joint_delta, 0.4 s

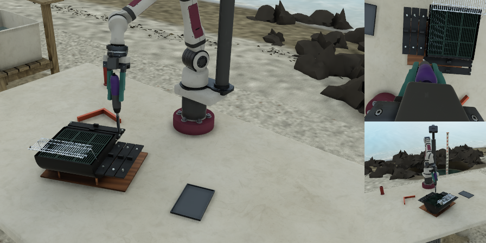R joints 16 5 115 -3 58 -64, 359 -57 239, 23 12 -97, 42 -91 -1, 29. Camera 1178 902 839, -68 -55 -49, -64 77 1

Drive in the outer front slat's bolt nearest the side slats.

R498479458466573497471
